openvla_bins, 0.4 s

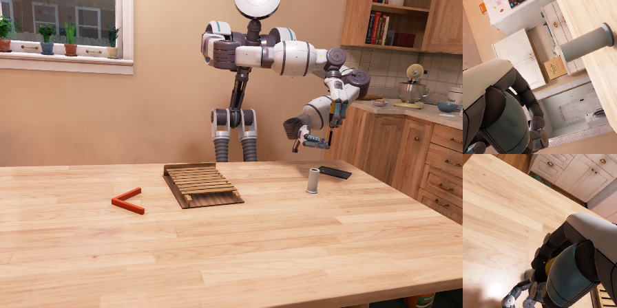R 415 -134 1483, -13 91 40, 1 41 -91, 21, tips 22 39 152, 33 79 154, 9 81 154. L 408 -32 1509, 82 29 -49, 52 -3 85, 0, tips 25 -50 133, 28 -66 135, 9 -56 79. Base. Camera 539, 8 -95 -29

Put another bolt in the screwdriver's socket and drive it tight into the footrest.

128 133 130 128 128 128 13 128 128 128 128 128 128 128 128 128 128 128 128 128 128 128 0 128 128 128 128 128 128 128 128 128 128 128 128
